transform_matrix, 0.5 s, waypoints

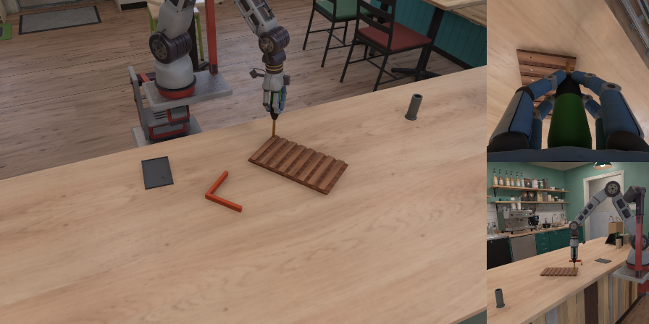R 709 263 156, 4 5 -100, -69 73 1, 7, tips 20 -10 145, 18 13 146, -18 13 145, -18 -11 145. Base. Camera 1757 -284 928, -70 28 -66, 38 93 0
matrix: -0.726 -0.686 0.037 0.709 -0.685 0.727 0.051 0.263 -0.062 0.011 -0.998 0.156; gripper: 0.007; thumb: 0.020 -0.010 0.145; index: 0.018 0.013 0.146; middle: -0.018 0.013 0.145; ring: -0.018 -0.011 0.145
base: 0.000 0.000 0.000

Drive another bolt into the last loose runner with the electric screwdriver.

matrix: -0.726 -0.686 0.038 0.709 -0.685 0.727 0.051 0.262 -0.063 0.011 -0.998 0.152; gripper: 0.000; thumb: 0.018 0.001 0.140; index: 0.019 -0.009 0.135; middle: -0.017 -0.007 0.135; ring: -0.017 0.009 0.134
